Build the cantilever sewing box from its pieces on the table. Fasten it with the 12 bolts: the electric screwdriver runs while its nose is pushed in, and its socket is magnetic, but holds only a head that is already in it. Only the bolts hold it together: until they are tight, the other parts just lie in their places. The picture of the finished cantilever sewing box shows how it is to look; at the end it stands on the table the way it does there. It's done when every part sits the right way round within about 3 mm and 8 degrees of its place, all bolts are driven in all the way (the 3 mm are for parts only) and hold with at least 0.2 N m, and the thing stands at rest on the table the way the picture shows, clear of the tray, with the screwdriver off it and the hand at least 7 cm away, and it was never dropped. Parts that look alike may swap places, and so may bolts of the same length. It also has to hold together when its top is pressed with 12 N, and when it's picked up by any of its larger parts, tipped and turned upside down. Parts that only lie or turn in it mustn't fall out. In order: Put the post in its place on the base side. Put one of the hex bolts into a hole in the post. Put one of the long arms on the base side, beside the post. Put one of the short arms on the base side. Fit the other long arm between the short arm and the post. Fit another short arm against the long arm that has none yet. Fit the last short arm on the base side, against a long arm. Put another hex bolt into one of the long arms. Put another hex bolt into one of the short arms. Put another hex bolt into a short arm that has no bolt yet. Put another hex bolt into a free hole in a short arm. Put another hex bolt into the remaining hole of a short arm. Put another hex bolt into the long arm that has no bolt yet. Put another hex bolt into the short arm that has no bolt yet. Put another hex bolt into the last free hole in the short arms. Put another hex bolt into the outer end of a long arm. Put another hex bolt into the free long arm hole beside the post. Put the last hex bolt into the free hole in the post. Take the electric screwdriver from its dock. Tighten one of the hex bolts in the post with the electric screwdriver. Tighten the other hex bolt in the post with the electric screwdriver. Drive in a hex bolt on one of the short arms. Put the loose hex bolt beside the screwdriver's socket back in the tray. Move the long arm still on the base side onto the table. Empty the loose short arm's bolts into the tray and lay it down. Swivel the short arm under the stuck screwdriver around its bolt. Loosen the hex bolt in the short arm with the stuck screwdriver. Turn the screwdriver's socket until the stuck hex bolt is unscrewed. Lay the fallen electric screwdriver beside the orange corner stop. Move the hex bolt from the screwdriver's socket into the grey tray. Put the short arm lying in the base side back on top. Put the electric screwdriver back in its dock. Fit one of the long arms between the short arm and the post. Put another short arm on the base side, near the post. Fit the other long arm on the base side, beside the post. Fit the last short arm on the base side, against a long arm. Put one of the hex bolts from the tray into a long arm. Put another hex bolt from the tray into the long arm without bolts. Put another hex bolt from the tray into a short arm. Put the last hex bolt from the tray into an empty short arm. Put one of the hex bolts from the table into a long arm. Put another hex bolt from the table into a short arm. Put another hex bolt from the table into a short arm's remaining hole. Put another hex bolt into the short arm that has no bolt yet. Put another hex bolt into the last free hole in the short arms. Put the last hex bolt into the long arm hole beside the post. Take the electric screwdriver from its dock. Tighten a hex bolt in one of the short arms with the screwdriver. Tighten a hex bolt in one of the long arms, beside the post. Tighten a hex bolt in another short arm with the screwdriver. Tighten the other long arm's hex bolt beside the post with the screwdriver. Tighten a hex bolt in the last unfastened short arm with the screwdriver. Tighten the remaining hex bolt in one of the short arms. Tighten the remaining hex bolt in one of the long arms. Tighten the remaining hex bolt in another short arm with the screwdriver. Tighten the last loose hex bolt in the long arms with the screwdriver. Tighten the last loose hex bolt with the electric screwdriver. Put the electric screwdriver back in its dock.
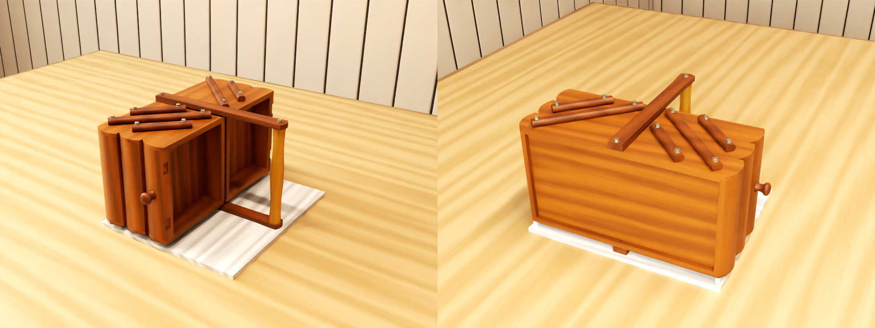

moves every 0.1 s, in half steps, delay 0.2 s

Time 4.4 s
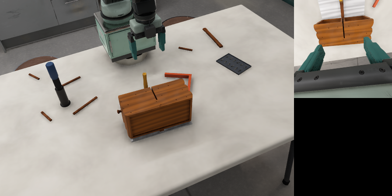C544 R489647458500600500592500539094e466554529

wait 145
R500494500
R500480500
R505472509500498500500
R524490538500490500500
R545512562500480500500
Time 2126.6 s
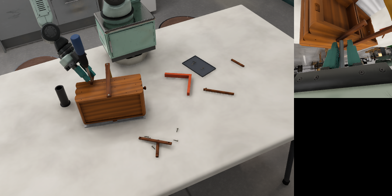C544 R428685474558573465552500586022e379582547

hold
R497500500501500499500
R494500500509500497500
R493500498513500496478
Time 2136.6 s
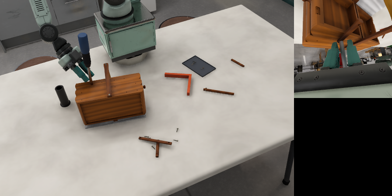C544 R426685473559573465552500586022e380581546

hold
hold
hold
hold
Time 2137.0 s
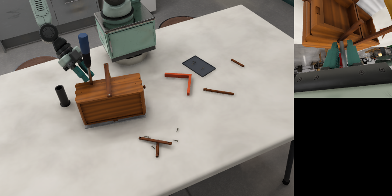C544 R426685473559573465552500586022e380581546

hold
hold
hold
R499500499500500503500
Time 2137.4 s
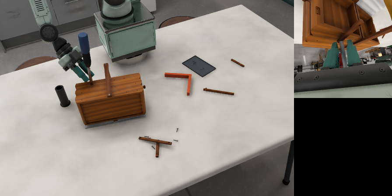C544 R426685473559573465552500586022e380581546

R497500497504500510500
R499500496504500513478
hold
hold
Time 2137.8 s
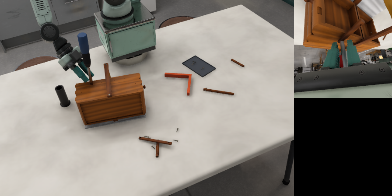C544 R426685473554577466552501586022e384577544

R500500500501500501500
hold
hold
R501500499499494499500
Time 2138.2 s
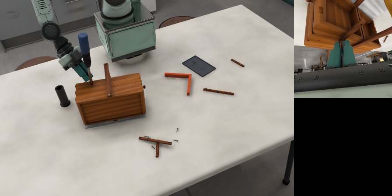C544 R426685473553578466552502586010e385576543

R501500499499480499500
R503500497499470499500
R503500497499466499500
R503500497500464500500
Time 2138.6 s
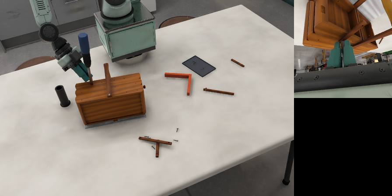C544 R425685473557578473540502591010e385577541

R503500497500464500500
R506500497499464499500
R504500499499464499500
R504500499500464500500
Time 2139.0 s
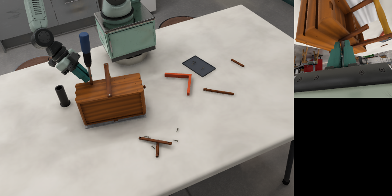C544 R425685472562578489515502599010e385580535

R506500500500464500500
R506500500500464497500
R506500500500464497500
R507502499499464499500
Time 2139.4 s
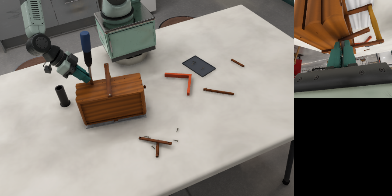C544 R425685472563578506488501599010e386584528

R506502500500462500500
R506502500499462499500
R506502500499464499500
R506502500499464499500
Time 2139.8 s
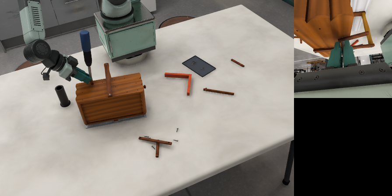C544 R425685472558578523461501592010e388588521

R506502500500464497500
R506502500501464499500
R507502502500466497500
R506500503499466499500
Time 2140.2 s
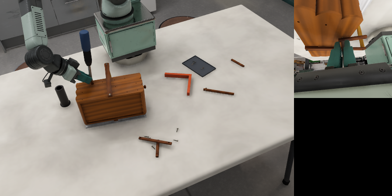C544 R426685472550578538438502579010e391592515

R504500502499466499500
R504502502501464499500
R504502502501464499500
R504502504501464499500
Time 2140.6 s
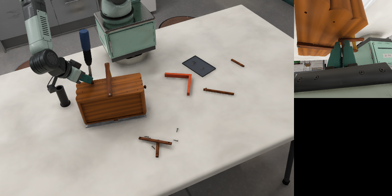C544 R426685471539578549420502560010e394594510

R504502504501464499500
R504502504501464499500
R503502506501464499500
R503502506501470499500
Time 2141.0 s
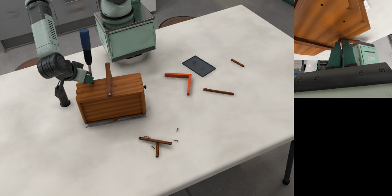C544 R426685471524578558407502536009e399595505

R501502507501482499500
R503504506501494499522
hold
R503502506
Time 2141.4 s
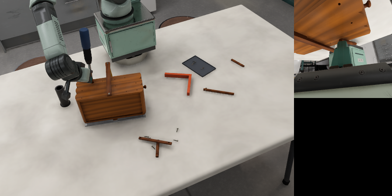C544 R426685471516578561403502523000e401596503

hold
hold
hold
R499500499503504500500
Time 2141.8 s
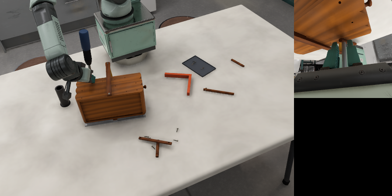C544 R427685472516577561403502523022e401596503

R499500499510518499500
R499500499513530499500
R499500499508532500500
R499502499503532500500
